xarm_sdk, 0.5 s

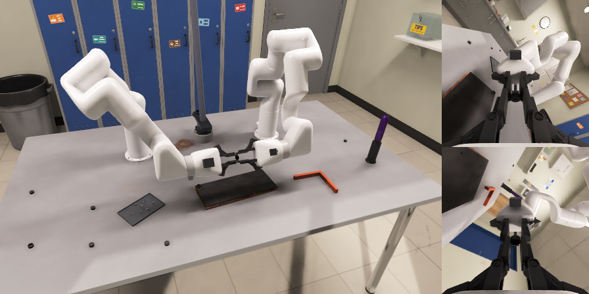R 428 -10 159, 0 100 0, -57 0 82, 16. L 428 41 158, 0 -100 0, -57 0 82, 26. Camera 1318 -363 816, -80 28 -54, 32 95 2
right.set_servo_cartesian([427.8, -9.7, 158.5, 90.0, 34.8, 179.9])
right.set_gripper_position(149)
left.set_servo_cartesian([428.2, 40.6, 158.5, 90.3, -34.8, -0.3])
left.set_gripper_position(244)

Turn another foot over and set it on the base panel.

right.set_servo_cartesian([430.4, -35.5, 163.4, 95.6, 35.3, 183.0])
right.set_gripper_position(85)
left.set_servo_cartesian([420.6, 86.7, 155.4, 94.1, -35.1, -2.1])
left.set_gripper_position(294)
